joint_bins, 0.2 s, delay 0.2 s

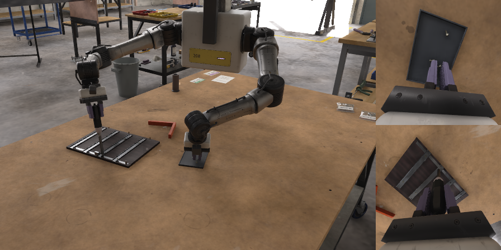R joints 69 44 -64 82 79 -79 -17, 640 -280 163, 23 26 -94, 76 -65 1, 27. L joints 71 20 -88 65 95 -89 -121, 563 111 30, -35 -9 -93, -26 96 0, 10. Torso joints 282. Base. Camera 1660 472 705, -85 -31 -43, -35 94 2

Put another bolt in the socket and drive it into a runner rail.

125 137 135 137 134 135 126 0 127 127 128 125 128 129 126 27 128 128 128 128
